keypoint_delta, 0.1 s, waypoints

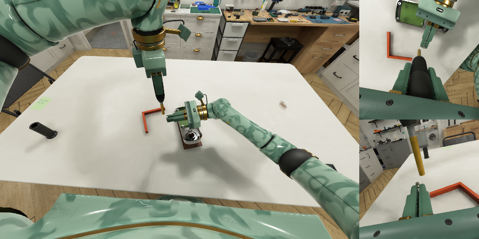R -42 411 288, -98 16 -11, -11 0 99, 3. L -66 249 297, -1 100 0, 22 0 -98, 30. Base. Camera 1309, 0 82 57, 100 0 0

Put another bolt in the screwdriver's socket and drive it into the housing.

R491500498501501496500501505 L500499499497500517504500486 B500500500
